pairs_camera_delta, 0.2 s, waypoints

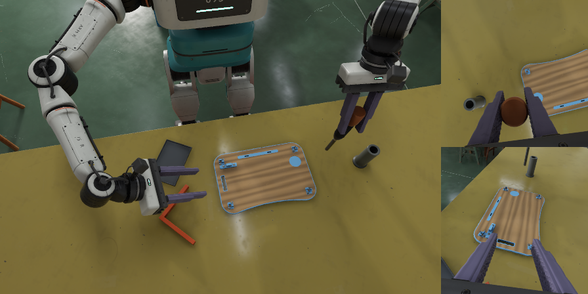R -64 98 761, 76 2 64, 32 85 -42, 60. L 325 -49 692, 2 71 70, -100 7 -4, 34. Base. Camera 871, 0 -44 -90

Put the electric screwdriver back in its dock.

R: rotation rx=+0.0 ry=+0.0 rz=-0.1 | L: position x=+49 y=-6 z=-5 rotation rx=-0.5 ry=-2.0 rz=-4.1 grip=-10 | base forward=+0 left=+0 turn_left=+0.0
